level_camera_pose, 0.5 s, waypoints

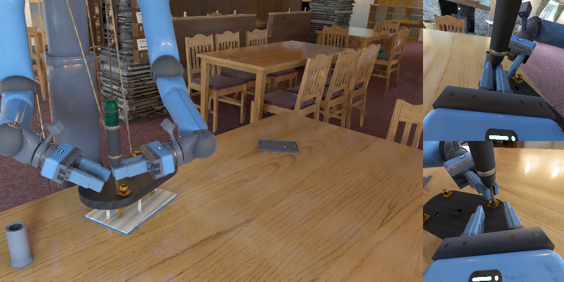R -245 436 797, 91 41 -5, -5 0 -100, 44. L -203 412 797, -86 13 -48, -49 -1 87, 10. Base. Camera 573, 1 38 92, 100 -3 0
R439609449591541495495500400044 L449603449414513452451499587010 B500500500

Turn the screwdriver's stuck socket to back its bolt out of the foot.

L449603449413513452451500587000
